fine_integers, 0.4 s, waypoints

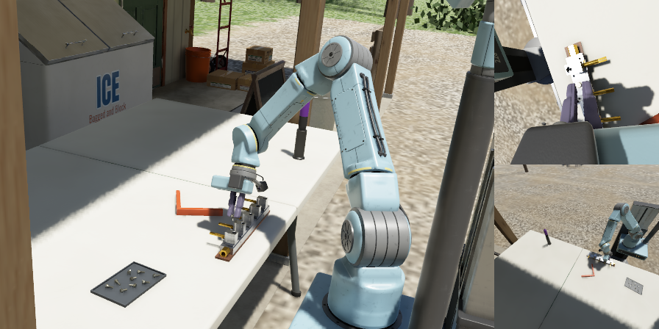R 424 -177 94, -5 47 -88, 99 -9 -11, 8. Base. Camera -12 1024 720, 31 -88 -36, -93 -36 9
42357,-17656,9427,-20308,-18033,-3882,807,0,0,0

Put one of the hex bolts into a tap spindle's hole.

40492,-23319,7319,-18826,-18187,-6092,0,-4,-16,0
